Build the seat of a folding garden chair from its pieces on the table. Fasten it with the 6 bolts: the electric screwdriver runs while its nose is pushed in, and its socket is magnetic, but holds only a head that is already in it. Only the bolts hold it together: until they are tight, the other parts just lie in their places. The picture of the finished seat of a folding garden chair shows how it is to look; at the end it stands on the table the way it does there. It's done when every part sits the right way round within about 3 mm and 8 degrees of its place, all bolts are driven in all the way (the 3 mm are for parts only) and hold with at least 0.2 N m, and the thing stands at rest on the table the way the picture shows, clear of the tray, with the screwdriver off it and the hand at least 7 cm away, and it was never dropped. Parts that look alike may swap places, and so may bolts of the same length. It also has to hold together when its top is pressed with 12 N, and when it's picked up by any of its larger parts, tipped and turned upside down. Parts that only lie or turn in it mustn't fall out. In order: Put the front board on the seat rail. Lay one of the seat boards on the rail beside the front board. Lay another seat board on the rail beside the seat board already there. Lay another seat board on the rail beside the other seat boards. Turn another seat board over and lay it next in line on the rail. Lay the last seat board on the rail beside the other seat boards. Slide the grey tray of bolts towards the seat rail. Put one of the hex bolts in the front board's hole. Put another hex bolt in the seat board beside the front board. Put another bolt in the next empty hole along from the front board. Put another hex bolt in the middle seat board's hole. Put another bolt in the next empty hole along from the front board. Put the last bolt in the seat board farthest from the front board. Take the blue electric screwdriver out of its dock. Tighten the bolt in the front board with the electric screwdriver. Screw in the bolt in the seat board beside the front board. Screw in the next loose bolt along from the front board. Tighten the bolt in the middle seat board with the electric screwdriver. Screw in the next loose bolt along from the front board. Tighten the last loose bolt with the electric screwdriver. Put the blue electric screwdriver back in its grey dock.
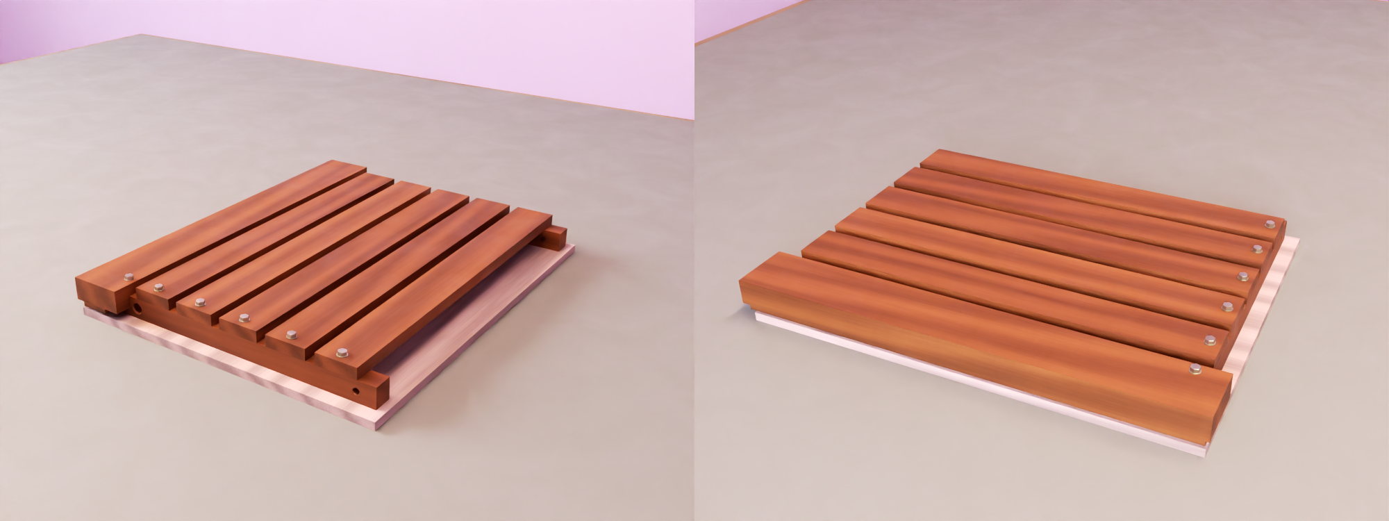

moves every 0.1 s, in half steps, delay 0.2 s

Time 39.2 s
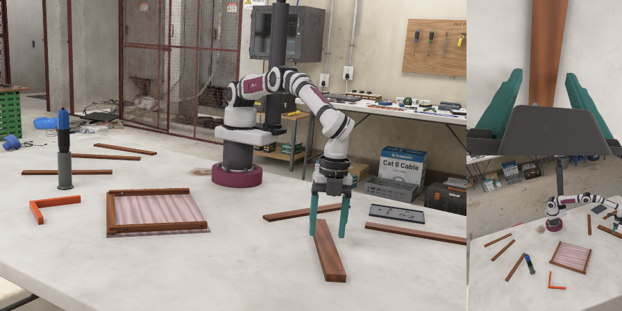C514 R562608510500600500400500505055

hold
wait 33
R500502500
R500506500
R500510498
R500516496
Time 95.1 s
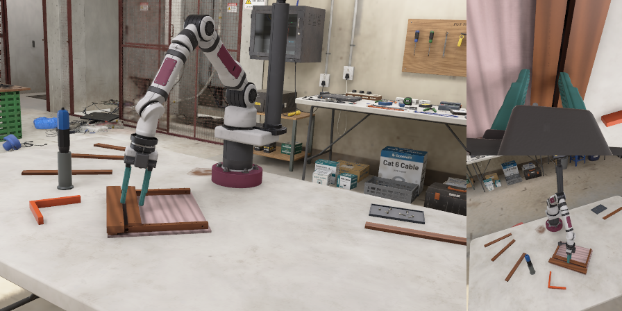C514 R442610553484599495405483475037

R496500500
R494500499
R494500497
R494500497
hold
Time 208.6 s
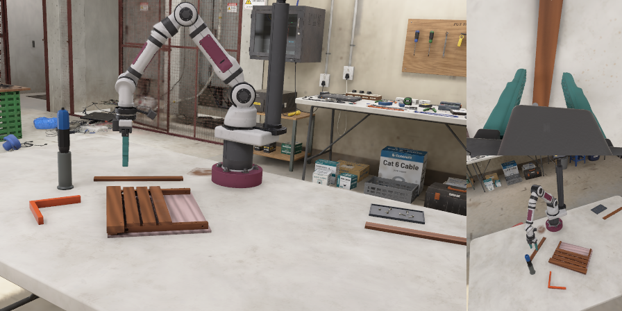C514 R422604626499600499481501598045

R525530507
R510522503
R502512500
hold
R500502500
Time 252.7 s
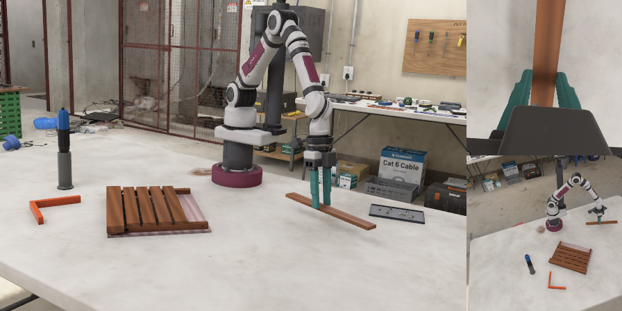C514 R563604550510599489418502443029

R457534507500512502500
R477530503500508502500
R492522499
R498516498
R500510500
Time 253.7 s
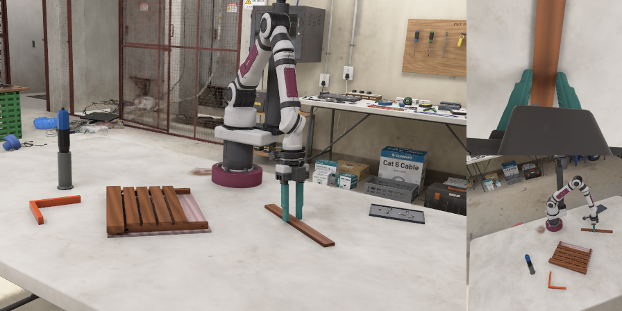C514 R548615552507599488410501456029

hold
hold
R500500500500500500516
hold
hold
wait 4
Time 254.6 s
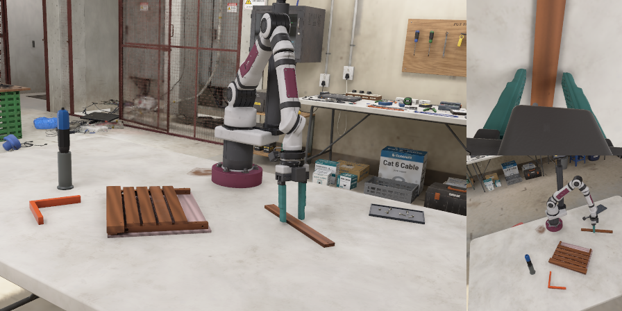C514 R548615552507599488410501456045

hold
R500494500
R500486498
R502480498
R500478498
R500482498
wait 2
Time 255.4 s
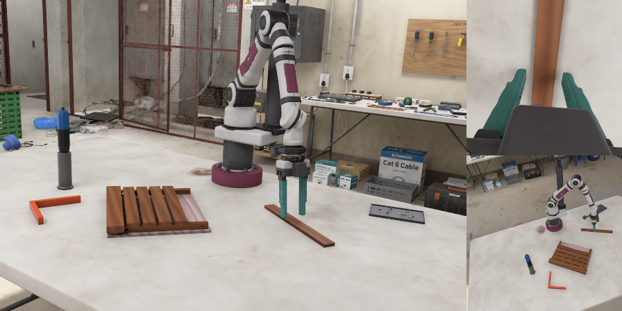C514 R548611552507599488410501456045

R500500500
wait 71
R500498500
R500492500
R500484498502500500500
R503478494506500503500
R505480489509500505500
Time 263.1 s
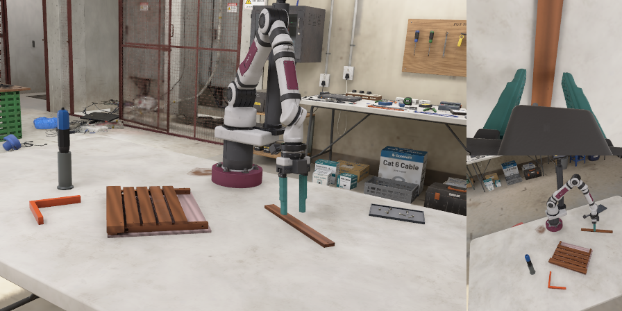C514 R548609552507599488410501456045

R508492483513500506500
R508506483513500506500
R508518487511500505500
R505522491
R500520496502500502500
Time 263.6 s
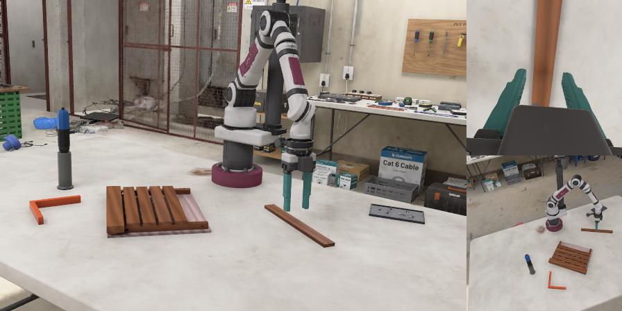C514 R549607548503600497410501456045

R498512500
hold
hold
hold
hold
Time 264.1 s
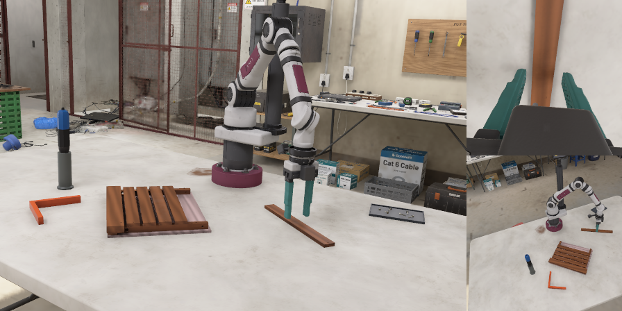C514 R550611547501600500410501456045

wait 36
R500504500
R502508500
R502514500
R502520500
R502520500
R500514500
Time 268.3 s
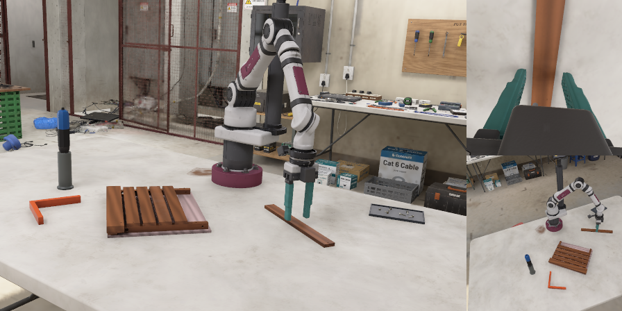C514 R550612547501600500410501456045

R498508498
hold
R500500500
R500500500500500500460
R500500500500500500460
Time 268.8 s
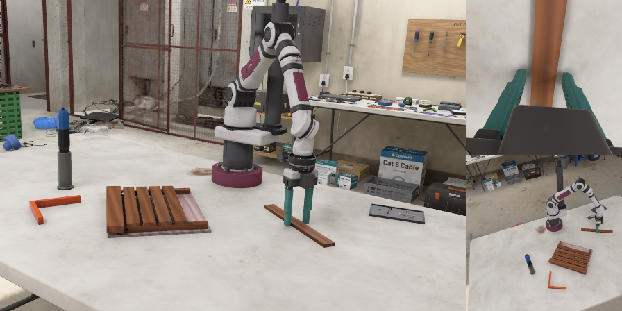C514 R550616547501600500410501456045

R500500500500500500460
R500500500500500500460
hold
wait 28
R500496502
R500490502
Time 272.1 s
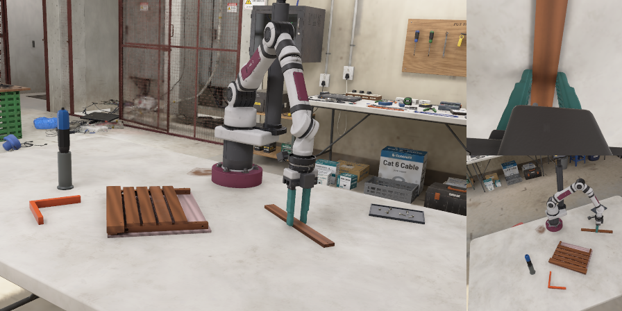C514 R550616547501600500410501456030

R498480502
R489466505
R475458509498502502500
R454454510498504504500
R434458514498506504500
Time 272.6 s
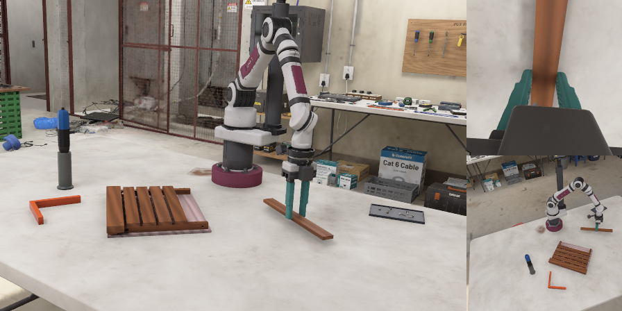C514 R548610548501600499410500456030

R419464516495506505500
R411470517495508509500
R403474518497508510500
R397478517497508510500
R397482519497508512500
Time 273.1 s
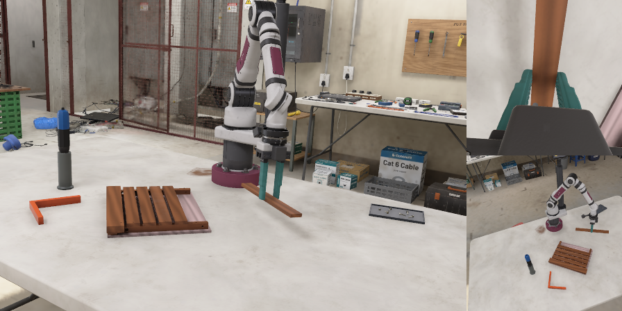C514 R529600552497600495408495462030

R396488523498508514500
R396494525498510514500
R396500525500510512500
R394506525500508512500
R398514525500508512500
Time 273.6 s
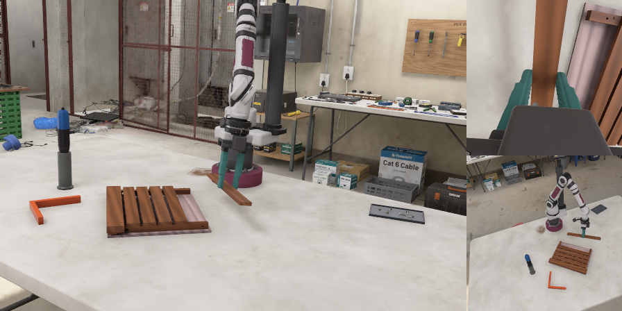C514 R501597557489599492406487469030

R413524521502508512500
R436530514503506510500
R463534509501504508500
R483534506
R494524501
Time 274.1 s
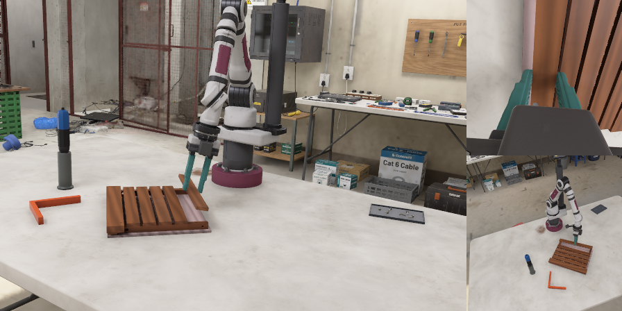C514 R480603562481598494405480475030

R498512500
hold
hold
hold
hold
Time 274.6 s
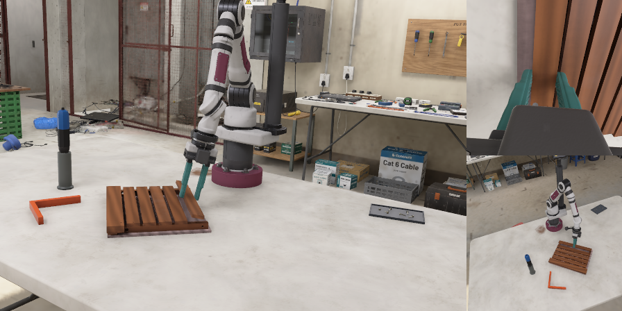C514 R478607563479598494406478475030

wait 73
R500502500
R500504500500500502500
R500506500
R500508500498500502500
R500510500
R500508500
R500506502500500500515
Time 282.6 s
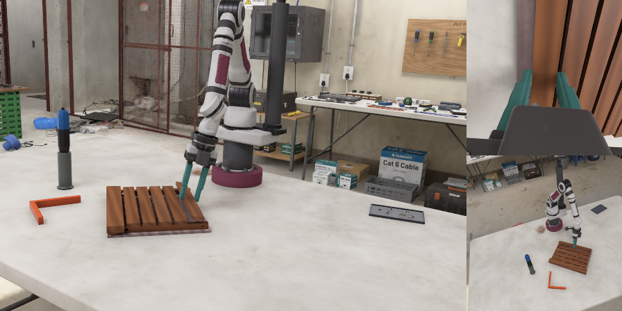C514 R478609563478597494406477475030

R500502500500500500507
hold
hold
hold
hold
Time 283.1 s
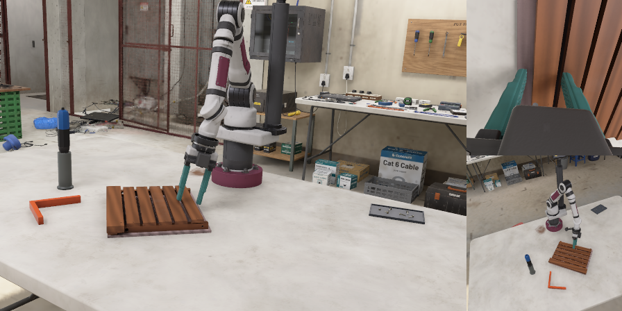C514 R478610563478597493406477475039

hold
R498500500
hold
R498498500
R496498500
hold
R496500500
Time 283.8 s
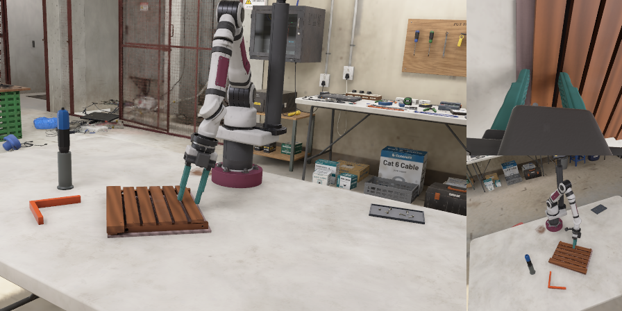C514 R478610562478597493406477475037

R496500500
hold
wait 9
R500498502
R502494502
R504488502
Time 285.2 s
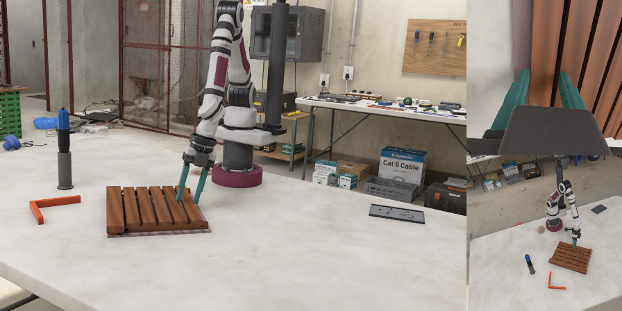C514 R477610562478597493406477475037

R508480503
R508480501
R506484501
R502492500
hold
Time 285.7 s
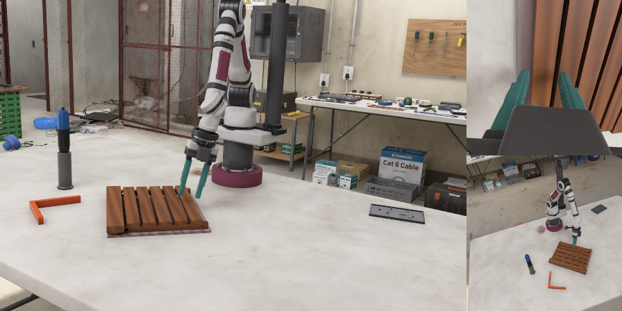C514 R478606563478597493406477476037

hold
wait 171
R500498500
R500492498
R502486498500500500475
R516476498500502500500
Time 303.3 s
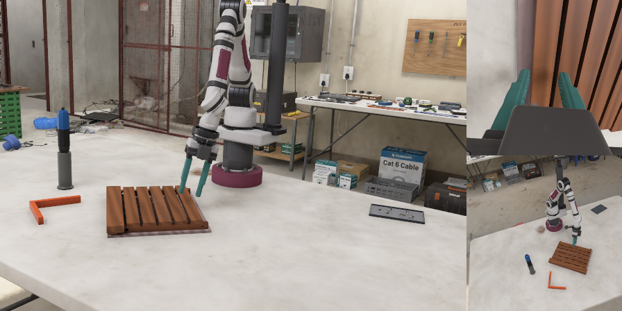C514 R479605563478597493406477475037

R533466494498506498500
R558466487495508493500
R581472480493510491500
R599480480493512489500
R609486483495514489500
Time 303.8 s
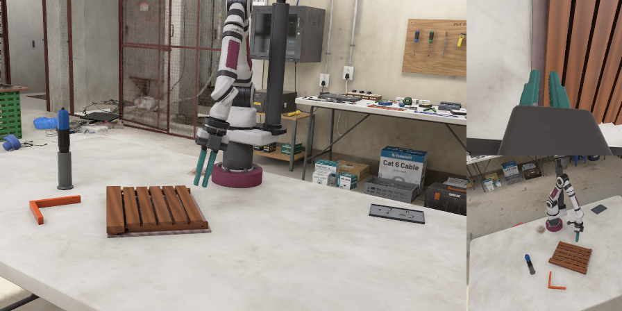C514 R488597561480598492404478480012

R611490486496514487500
R611494486496514487500
R610496492498512488500
R611498496498512488500
R611498498500514488500
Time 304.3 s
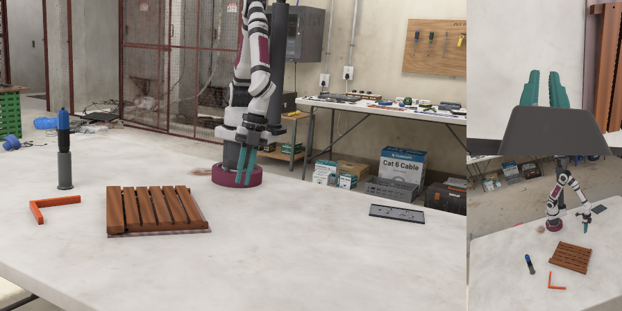C514 R516594557486598489401485493012

R613500502500514488500
R614504506501512488500
R612508510501512488500
R607512513501514488500
R607514515503514490500
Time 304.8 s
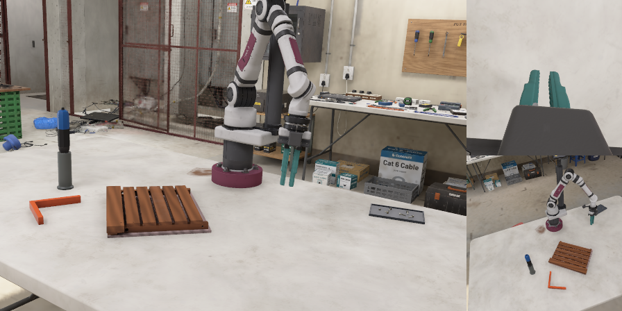C514 R546593557492599490400493505012

R608516520503512490500
R610516526503512490500
R607518530505512493500
R603520531505512493500
R602522535505512493500
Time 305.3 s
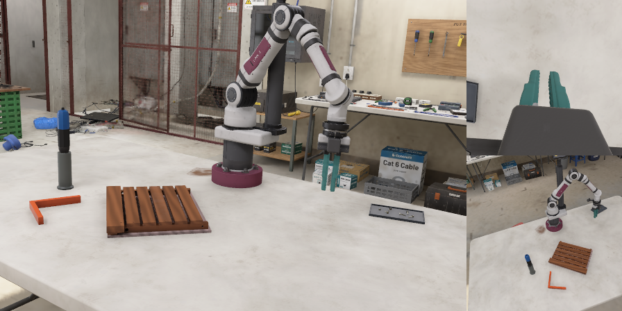C514 R575597563497600493402498517012

R600524539505514495500
R592530542507512495500
R580534538505510495500
R559538530502508496500
R536538521502506498500
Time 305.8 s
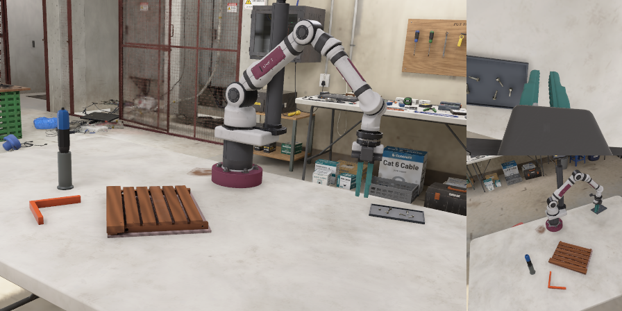C514 R600604573499600498404500528012

R517530510
R506518503
R502508498
R500504498500500498500
hold
